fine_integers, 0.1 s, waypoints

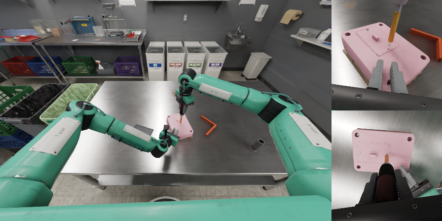R 616 -121 222, 0 1 -100, -89 -46 0, 30. L 558 -81 84, 77 -49 -41, -53 -85 0, 14. Base. Camera 138 -3 706, 70 -2 -72, -3 -100 0
61621,-12070,22231,-26847,16247,119,2974,55758,-8113,8406,23121,-6714,15038,1372,0,0,0

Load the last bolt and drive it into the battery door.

61469,-11999,21716,-26921,16135,84,956,55694,-8120,8511,23125,-6720,15041,1311,2,34,1
